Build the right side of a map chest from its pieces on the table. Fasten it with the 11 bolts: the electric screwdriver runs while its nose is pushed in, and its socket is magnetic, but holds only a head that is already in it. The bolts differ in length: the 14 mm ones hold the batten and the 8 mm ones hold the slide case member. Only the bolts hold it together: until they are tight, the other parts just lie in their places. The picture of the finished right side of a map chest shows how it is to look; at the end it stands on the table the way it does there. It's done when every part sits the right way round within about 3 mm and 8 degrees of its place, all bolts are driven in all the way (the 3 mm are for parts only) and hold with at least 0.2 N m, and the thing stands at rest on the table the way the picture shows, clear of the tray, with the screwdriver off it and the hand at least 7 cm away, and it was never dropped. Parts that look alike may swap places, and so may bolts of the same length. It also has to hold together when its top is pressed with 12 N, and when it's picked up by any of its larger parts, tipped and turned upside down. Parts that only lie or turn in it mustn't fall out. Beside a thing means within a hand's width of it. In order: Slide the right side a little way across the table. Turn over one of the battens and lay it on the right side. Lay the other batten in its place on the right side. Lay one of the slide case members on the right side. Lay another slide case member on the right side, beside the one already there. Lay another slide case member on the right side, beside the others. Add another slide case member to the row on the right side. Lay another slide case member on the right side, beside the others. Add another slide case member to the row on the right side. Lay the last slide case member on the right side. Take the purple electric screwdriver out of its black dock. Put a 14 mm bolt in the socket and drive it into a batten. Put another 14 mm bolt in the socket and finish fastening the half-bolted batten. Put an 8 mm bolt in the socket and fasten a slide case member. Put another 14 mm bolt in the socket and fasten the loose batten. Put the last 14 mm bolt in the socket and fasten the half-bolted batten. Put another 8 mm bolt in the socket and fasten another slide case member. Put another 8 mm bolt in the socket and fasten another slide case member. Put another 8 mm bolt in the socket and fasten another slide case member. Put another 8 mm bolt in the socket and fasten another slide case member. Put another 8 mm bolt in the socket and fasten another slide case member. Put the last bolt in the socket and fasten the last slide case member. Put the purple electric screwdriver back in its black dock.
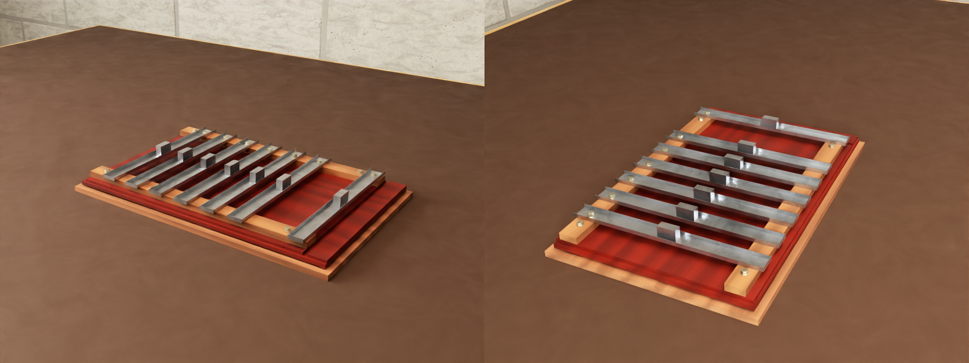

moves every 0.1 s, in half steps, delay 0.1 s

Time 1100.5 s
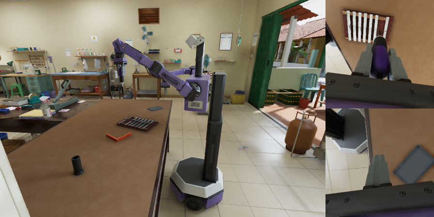C519 R505601654499591458400499501000e585544705 L420539558499600501413499549030e488524529

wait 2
L501498498
L501498496500502500500
L499498492500504500500
L498500483500508500500
L495502476500512500500e502492481
L494504468500514500500
L493506460500516500500e507484468
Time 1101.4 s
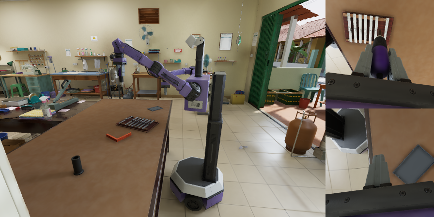C519 R505601654499591458400499501000e585544705 L419539556499600501415499553030e488524528

L492510451500518500500e509482459
L489516439500518500500e513478452
L487522425500518500500e515476446
L486526409500518500500e518476443
L486530396500518500500e522474444
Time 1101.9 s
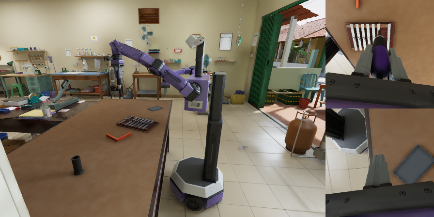C519 R505601654499591458400499501000e585544705 L417542545499600501422499563030e489520519

L488534383500516500500e525474447
L492538368500514500500e528474446
L499542356500512500500e531476449
L507544342500510500500e532478451
L514544330e534478455
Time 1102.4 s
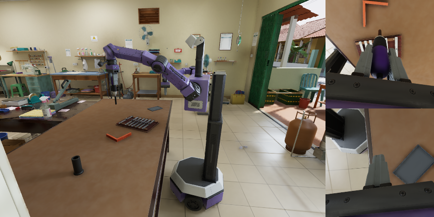C519 R505601654499591458400499501000e585544705 L414550520500600501430499572030e495515507

L524544323500506500500e531480459
L535546318e530482460
L548548313e531486463
L560546312497498500500e528490466
L572544316e527492468
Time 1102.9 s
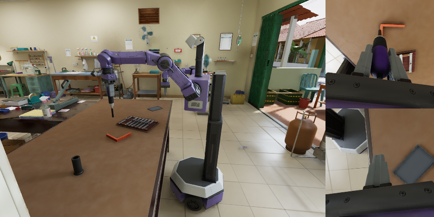C519 R505601654499591458400499501000e585544705 L419561483500600502433498574030e501511498

L581542323497496500500e524494468
L591542333498496499500e521496468
L595540344498494499500e517498470
L597538358498494499500e516500472
L597534375498494499500e515502474
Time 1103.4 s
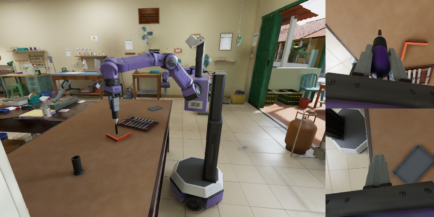C519 R505601654499591458400499501000e585544705 L436571446499600502431498572030e507510490

L592530394498494499500
L584524413497494498500e513504480
L569518432498494499500
L554514448e504504491
L537508468
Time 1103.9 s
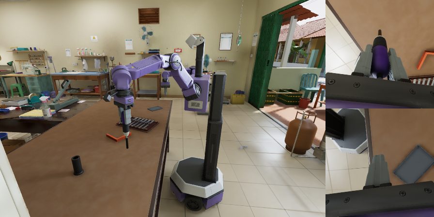C519 R505601653499591458400499501000e585544705 L455578423499600501428499569030e510511485

L520504483
L509500494
hold
hold
hold
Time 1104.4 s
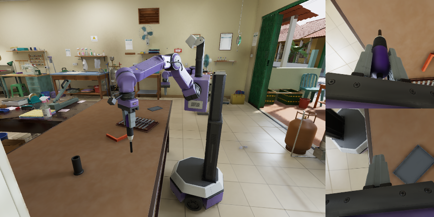C519 R505601654499591458400499501000e585544705 L460579419500600501427499569030e511511484

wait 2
R502500501 L498496503 B500500497
R506500505500502500500 L491496508 B500500491
R512500511500504500500 L481496518500504500500 B500500482
R518500519500506500500 L467496530498506499500 B500500473
R525502524500508500500 L459496541498508499500 B500500465
R529500525500508500500 L455496546500508500500 B500500458
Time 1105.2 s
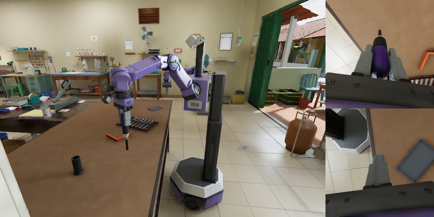C519 R510601658496591458400499507000e593546705 L451579426500600501431499573030e506511488

R530500523498510499500 L457496547499510502500 B500500451
R530500520498510499500 L462496547499510502500 B500500444
R530500517500508500500 L465498546499508502500e483504525 B500500438
R529502515500508500500 L471498545500508500500 B500500432
R528500513501506498500 L473498545500508500500 B500500426
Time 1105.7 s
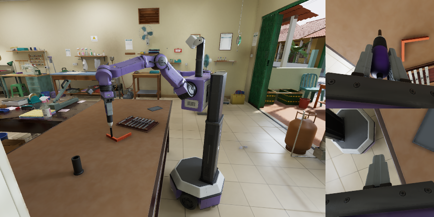C519 R533601673486591460405499531000e625555701 L420579462500600500451500587030e490512507

R527500511501506498500 L477496543502508501500 B500500421
R527500508501506498500 L483496540502506501500 B500500418
R524500505500506500500 L488496536 B500500415
R520500503 L493496530500504500500 B500500412
R516500502500504500500e510516490 L495498526500504500500 B500500410
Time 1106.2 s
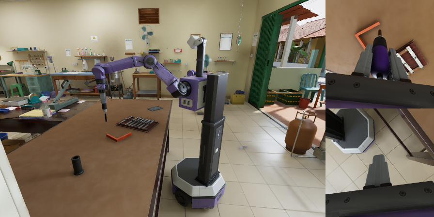C519 R568601684474591467420499560000e663565681 L394579520500600501481499598030e475513538

R513500500 L497498520500504500500 B500500409
R508500499 L501498516 B500500409
R507500498 B500500410
R503500500 L502496501 B500500411
R500500500 L501496496 B500500413
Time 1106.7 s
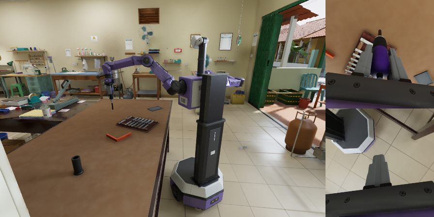C519 R606601682465591477444499583000e694568649 L388579586501600501515499599030e470513575

R496500502 L498496489 B500500416
R493500502500498500500 L497498480500498500500 B500500420
R489498504500496500500 L494498475500496500500 B500500425
R485498506 L492498471e501500496 B500500430
R481498508500494500500 L490498467500494500500 B500500435
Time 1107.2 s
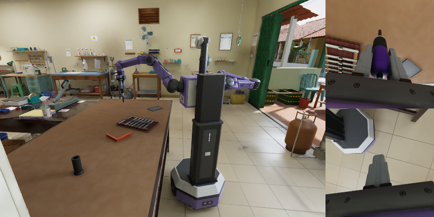C519 R636601672460591488469499595000e712567615 L399579639501600501541499591030e475513607

R480500510500494500500 L486498462500494500500 B500500441
R479500512500494500500 L483496460500494500500 B500500448
R476500515500494500500 L478496453500492500500 B500500456
R475500516500492500500 L475498451500492500500 B500500463
R473500519500492500500 L471498448500492500500 B500500471
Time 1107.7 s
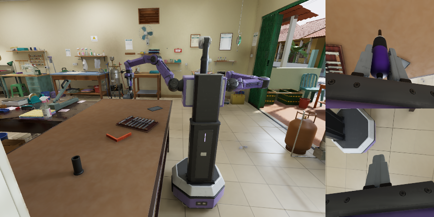C519 R651601662459591494485500599000e718559594 L412579667501600501555499583030e483512625

R473500519500492500500 L470500447500492500500 B500500479
R472498521502492501500 L468498446500490500500 B500500487
R472498521502490501500 L468498443500490500500 B499500495
R472498521502490501500 L469496444500490500500 B492500501
R473498519500492500500e483458535 L473498449500492500500 B479500505
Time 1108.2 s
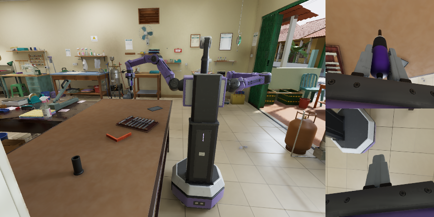C519 R652601662459591494485500599000e717549592 L413579668501600501555499583030e484511627

R476498512500494500500 L478496453500494500500 B465500508
R483496502502496501500 L483496457500496500500 B453500510
R487496500502496501500 L487494465502496501500 B444499512
R492498501502496501500 L492496477 B437499513
R492500504 L495496484 B433499514
